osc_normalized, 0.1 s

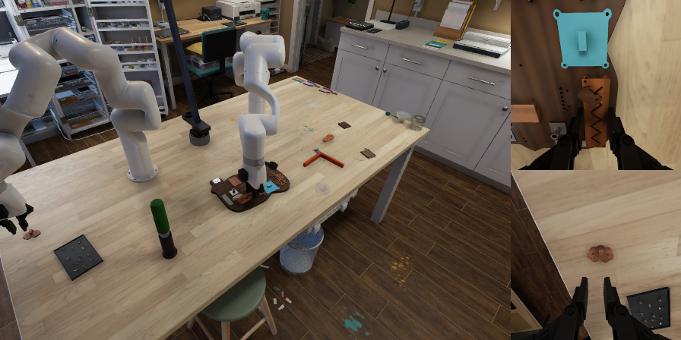R 149 -777 84, 0 -1 -100, 24 97 -1, 22. L 491 -78 55, -1 1 -100, 99 -11 -1, 31. Camera 1099 -630 826, -57 53 -63, 66 75 2

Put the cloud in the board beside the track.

[0.000, 0.000, 0.000, 0.000, 0.000, 0.000, 0.51, 0.000, 0.000, -0.031, 0.000, 0.000, 0.000, 0.55]
